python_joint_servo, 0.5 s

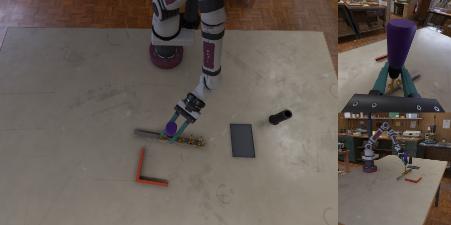R joints -27 33 124 -115 62 -43, 451 12 154, 66 -55 -51, -64 -77 0, 29. Camera 559 9 781, -30 1 -95, -1 100 1
arm.servo_j([-0.466, 0.582, 2.166, -2.016, 1.088, -0.746])
arm.gripper.move(0.029)

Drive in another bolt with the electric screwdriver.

arm.servo_j([-0.464, 0.593, 2.165, -2.028, 1.090, -0.732])
arm.gripper.move(0.000)
